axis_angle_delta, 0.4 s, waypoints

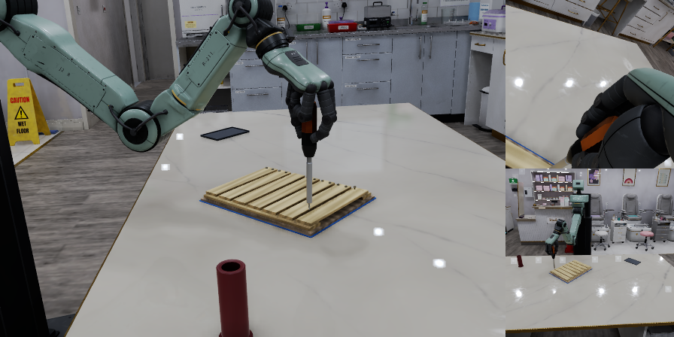R 755 -52 199, 0 1 -100, 86 -51 0, 19, tips 20 37 148, 31 73 149, 8 77 149, -13 51 67. Base. Camera 870 -1000 445, -23 92 -32, 97 22 -5

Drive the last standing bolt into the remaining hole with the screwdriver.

position: 0.4 2.2 0.2; gripper: 0.4; thumb: 0.4 3.8 -1.7; index: -0.3 -1.8 -0.7; middle: -0.1 -1.9 -0.9; ring: 0.0 0.0 0.0
base: 0.0 0.0 0.0
